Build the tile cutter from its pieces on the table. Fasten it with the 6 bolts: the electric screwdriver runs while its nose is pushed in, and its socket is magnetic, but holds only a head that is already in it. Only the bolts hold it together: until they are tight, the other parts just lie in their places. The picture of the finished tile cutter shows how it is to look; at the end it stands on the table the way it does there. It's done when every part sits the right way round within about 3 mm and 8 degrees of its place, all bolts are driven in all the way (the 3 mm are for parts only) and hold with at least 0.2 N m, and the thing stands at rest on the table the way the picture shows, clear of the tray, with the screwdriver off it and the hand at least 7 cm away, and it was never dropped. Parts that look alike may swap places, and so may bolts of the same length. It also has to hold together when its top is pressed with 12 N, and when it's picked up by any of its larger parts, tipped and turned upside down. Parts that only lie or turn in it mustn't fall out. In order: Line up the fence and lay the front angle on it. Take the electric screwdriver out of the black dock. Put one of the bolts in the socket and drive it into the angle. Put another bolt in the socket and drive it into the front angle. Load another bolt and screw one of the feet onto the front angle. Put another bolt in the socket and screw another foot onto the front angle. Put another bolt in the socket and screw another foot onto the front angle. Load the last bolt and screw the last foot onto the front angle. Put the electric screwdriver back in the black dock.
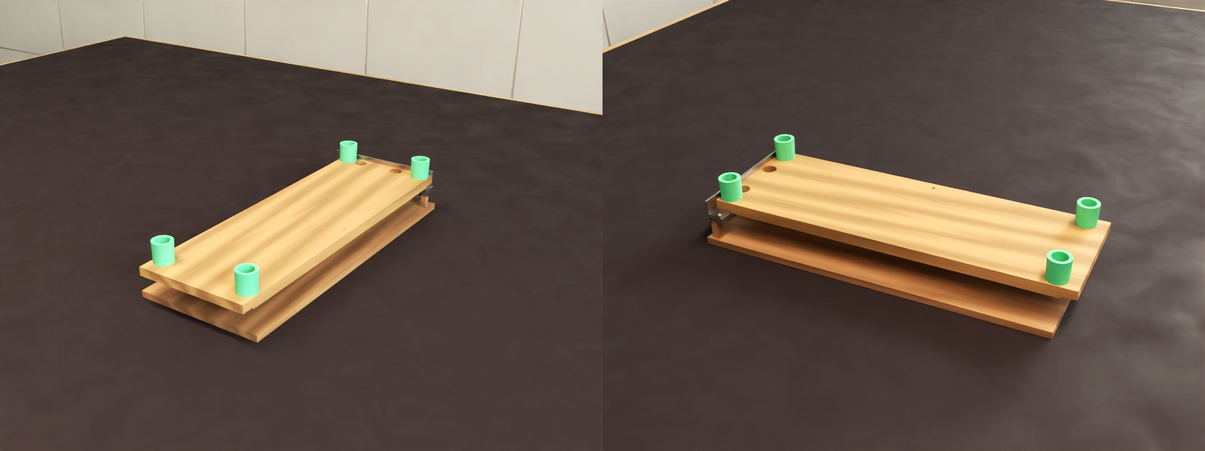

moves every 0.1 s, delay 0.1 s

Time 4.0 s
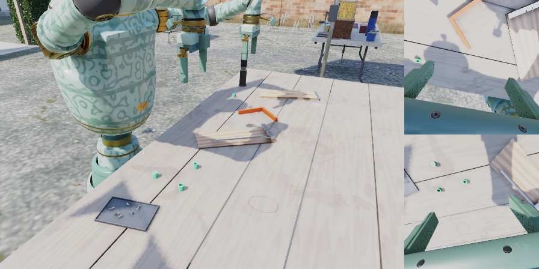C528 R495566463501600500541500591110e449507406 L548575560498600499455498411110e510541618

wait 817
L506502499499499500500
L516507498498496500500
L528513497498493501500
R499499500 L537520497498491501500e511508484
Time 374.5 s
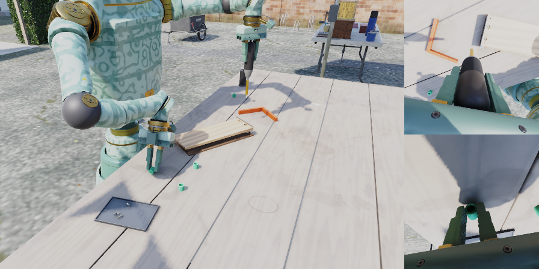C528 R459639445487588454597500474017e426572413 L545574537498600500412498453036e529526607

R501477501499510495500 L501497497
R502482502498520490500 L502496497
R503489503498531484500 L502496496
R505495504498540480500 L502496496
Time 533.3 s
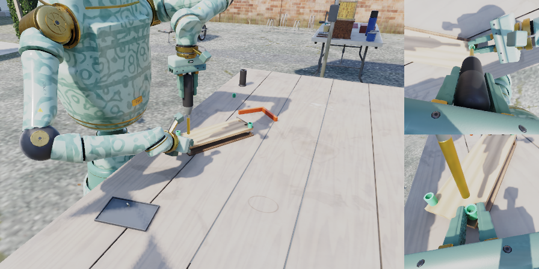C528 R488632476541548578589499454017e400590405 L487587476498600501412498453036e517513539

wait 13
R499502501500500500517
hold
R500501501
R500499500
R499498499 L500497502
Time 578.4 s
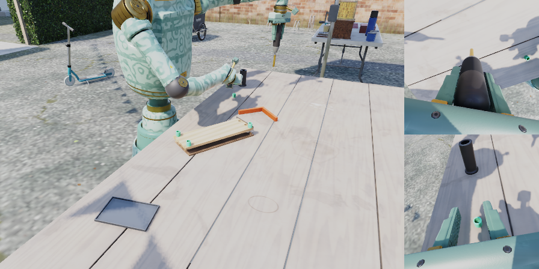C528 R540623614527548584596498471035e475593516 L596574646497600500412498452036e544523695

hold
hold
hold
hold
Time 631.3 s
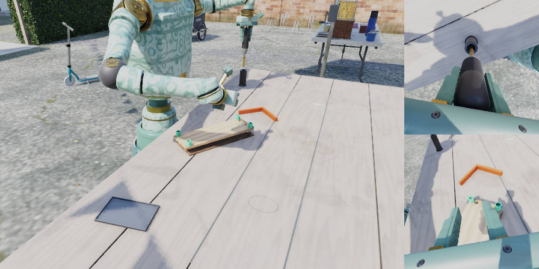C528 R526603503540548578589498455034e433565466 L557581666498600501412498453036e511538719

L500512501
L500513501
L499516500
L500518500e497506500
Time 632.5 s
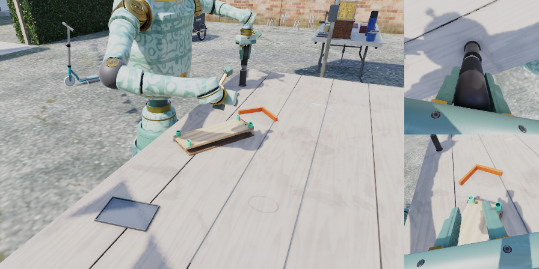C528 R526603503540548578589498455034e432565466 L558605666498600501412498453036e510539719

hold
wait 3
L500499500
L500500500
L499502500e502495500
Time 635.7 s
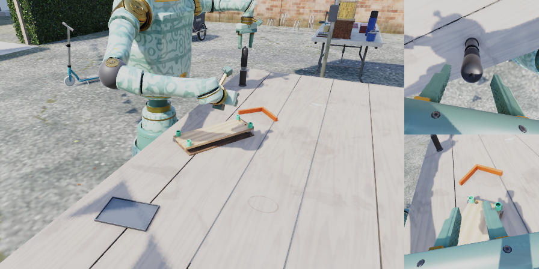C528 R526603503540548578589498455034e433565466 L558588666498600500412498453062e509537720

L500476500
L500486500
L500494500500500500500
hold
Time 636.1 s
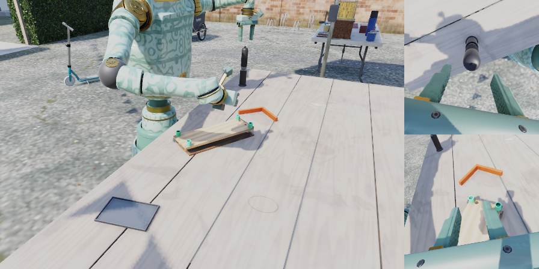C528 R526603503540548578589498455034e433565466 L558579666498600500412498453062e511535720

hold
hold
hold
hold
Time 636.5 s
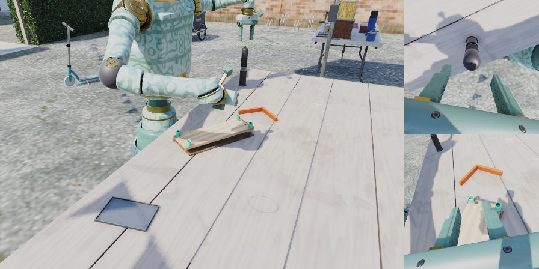C528 R526603503540548578589498455034e433565466 L558579666498600500412498453062e511535720

hold
hold
hold
hold
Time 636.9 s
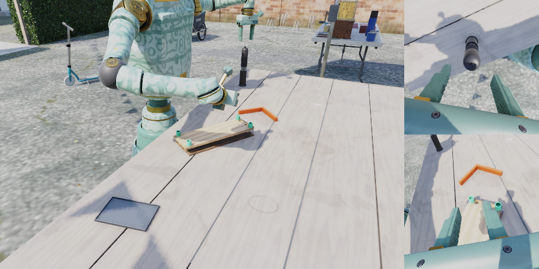C528 R526603503540548578589498455034e433565466 L558579666498600500412498453062e511535720

done
